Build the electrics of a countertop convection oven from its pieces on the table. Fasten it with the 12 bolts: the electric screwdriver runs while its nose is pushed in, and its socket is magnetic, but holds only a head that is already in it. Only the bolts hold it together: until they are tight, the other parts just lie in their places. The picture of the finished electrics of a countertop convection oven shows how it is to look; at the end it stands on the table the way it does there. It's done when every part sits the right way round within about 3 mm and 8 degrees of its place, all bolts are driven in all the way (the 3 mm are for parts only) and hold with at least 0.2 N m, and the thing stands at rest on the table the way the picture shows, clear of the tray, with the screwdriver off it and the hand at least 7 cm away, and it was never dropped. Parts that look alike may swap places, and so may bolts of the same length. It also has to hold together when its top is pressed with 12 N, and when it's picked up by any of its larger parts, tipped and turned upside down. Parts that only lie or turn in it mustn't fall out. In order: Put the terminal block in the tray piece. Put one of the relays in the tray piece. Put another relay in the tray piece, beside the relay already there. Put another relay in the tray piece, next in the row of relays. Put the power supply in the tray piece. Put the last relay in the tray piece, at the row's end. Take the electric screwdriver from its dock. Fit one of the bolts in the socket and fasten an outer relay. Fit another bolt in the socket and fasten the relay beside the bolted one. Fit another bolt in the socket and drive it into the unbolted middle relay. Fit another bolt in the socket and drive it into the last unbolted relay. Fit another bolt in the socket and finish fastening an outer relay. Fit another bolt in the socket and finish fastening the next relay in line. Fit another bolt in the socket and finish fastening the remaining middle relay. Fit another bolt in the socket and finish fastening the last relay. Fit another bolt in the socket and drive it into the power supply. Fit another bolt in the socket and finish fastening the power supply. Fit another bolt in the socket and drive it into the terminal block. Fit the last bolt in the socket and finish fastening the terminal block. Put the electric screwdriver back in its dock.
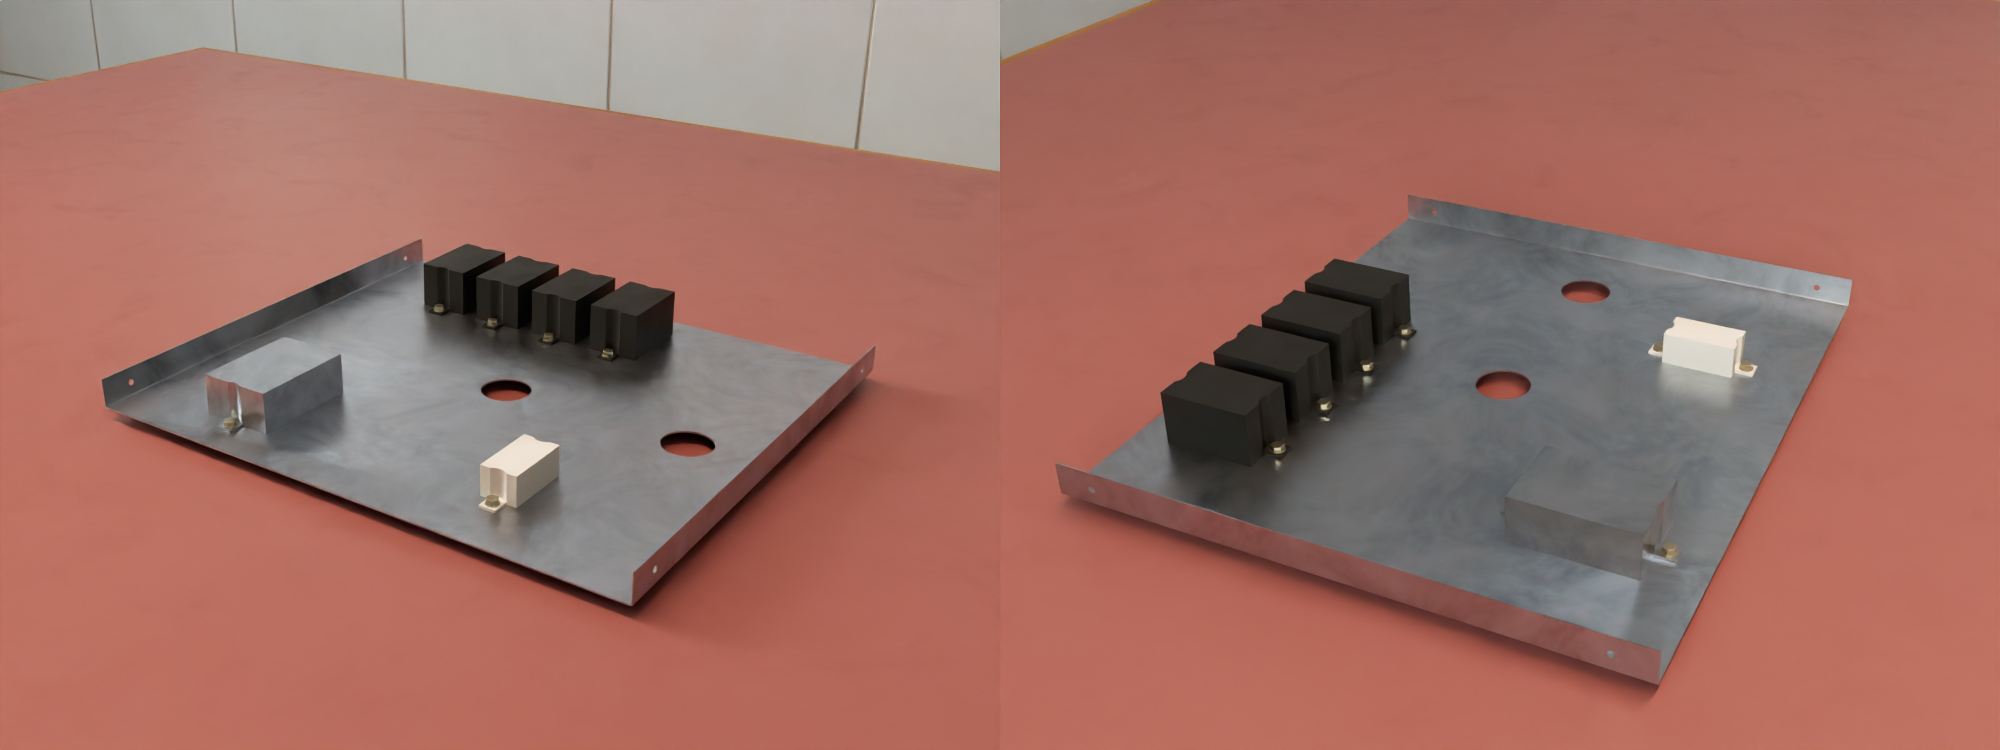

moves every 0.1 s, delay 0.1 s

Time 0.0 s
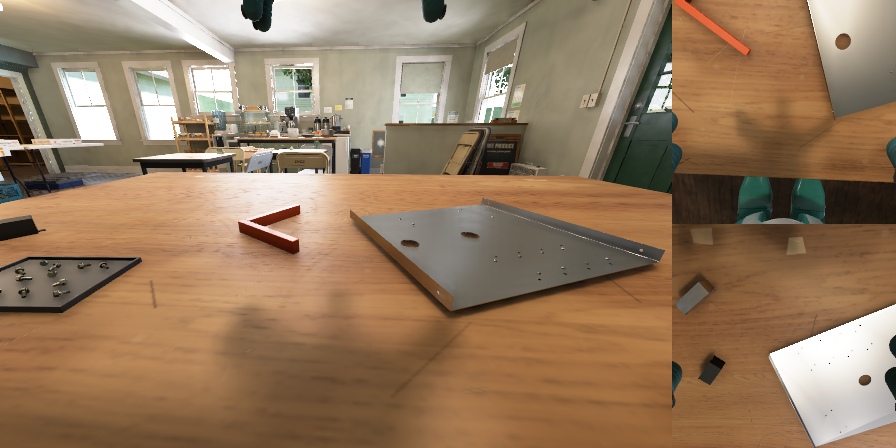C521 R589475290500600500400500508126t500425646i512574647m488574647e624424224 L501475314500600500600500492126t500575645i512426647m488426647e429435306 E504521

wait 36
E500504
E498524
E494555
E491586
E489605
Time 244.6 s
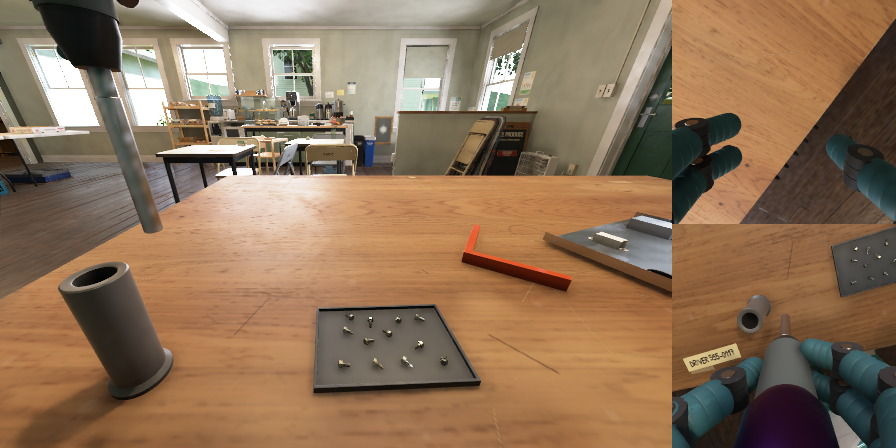C524 R472485288500600501598500482020t500481645i512518646m488518647e546439296 L422484327501600500413500450054t500536646i512465647m488465647e383439264 E500524

Rm500473487 B500472500
B499470500
B499468500
B500467499
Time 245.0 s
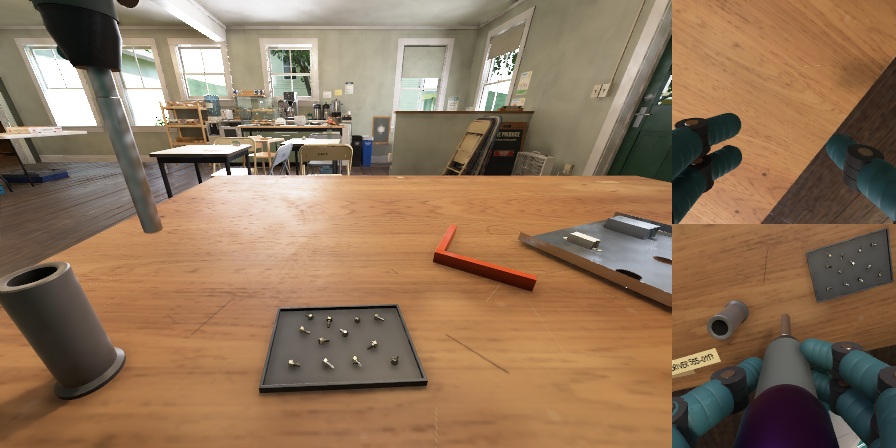C525 R465484287500600501598500483020t500480645i512518646m488518647e538438296 L414483326501600500414500450054t500536646i512465647m488465647e376438263 E500524

B500465499
B500464500
Ri500477489 B500463500
B500463500
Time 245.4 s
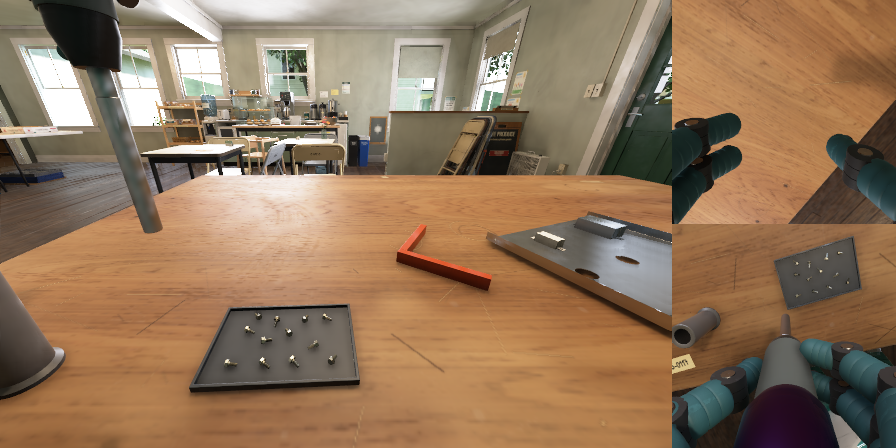C524 R470484289500600501598500482020t500480645i512518646m488518647e544439297 L420484329501600500413500450054t500536646i512465647m488465647e381439266 E500524

B500462499
B500461499
Rt500532484 B500460500
B500460500
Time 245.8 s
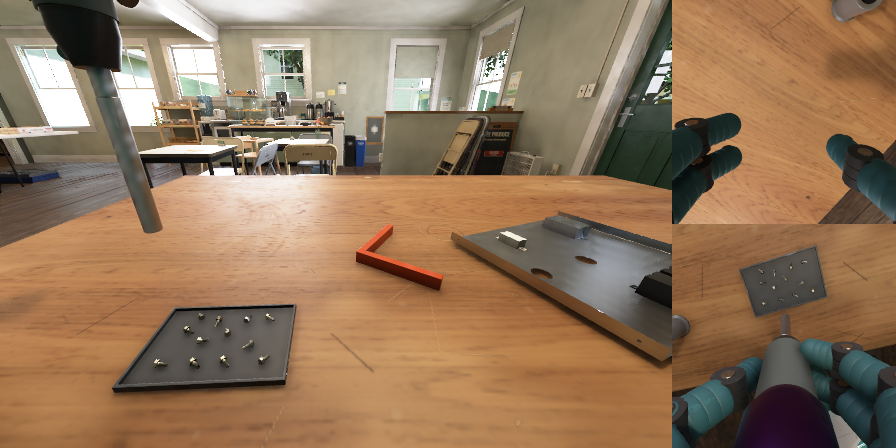C524 R470482289500600501598500483020t500480645i512518646m488518647e543437297 L419482328501600500414500450054t500536646i512465647m488465647e381437265 E500524

B499460500
B499460499
B500460499
B500460500
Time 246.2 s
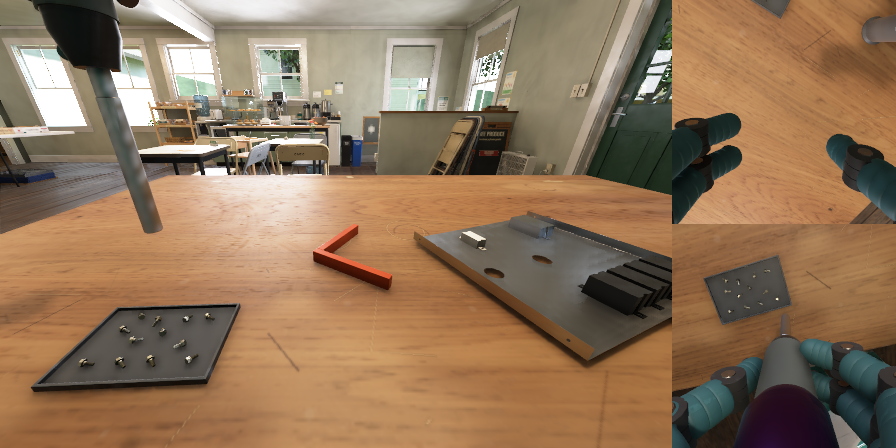C525 R471484287500600501598500483020t500481645i512518646m488518647e545439295 L421483326501600500414500450054t500536646i512465647m488465647e382439263 E500524

B500461500
B500461500
B500462499
B500463499
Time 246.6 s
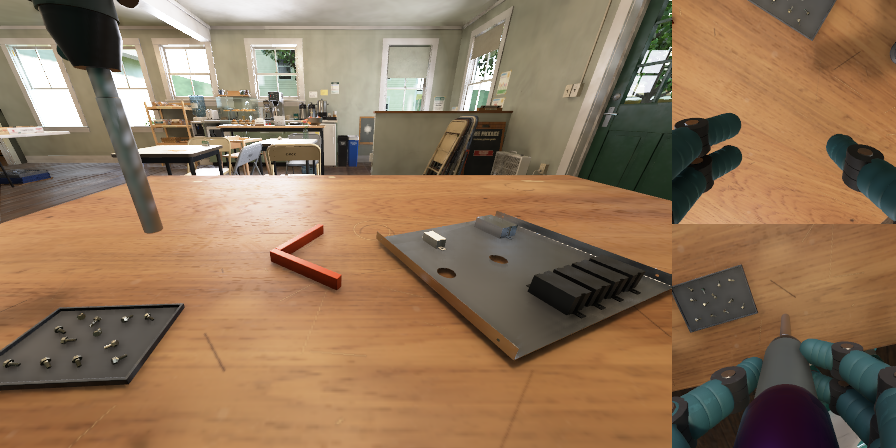C524 R470480288500600501598500482020t500481645i512518646m488518647e543435296 L420479327501600500413500450054t500536646i512465647m488465647e381434265 E500524

B500464500
B500465500
B500467500
B499468499
